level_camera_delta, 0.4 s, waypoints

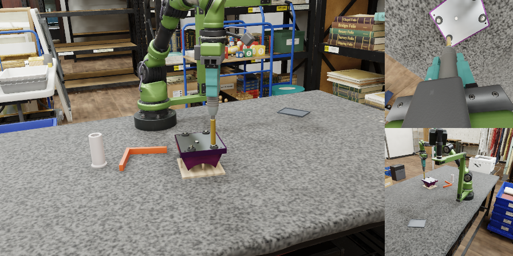R 44 222 904, -3 100 0, 20 1 98, 31. Camera 467, -1 34 94, 100 4 0

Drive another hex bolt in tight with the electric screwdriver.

R502498501501499499469
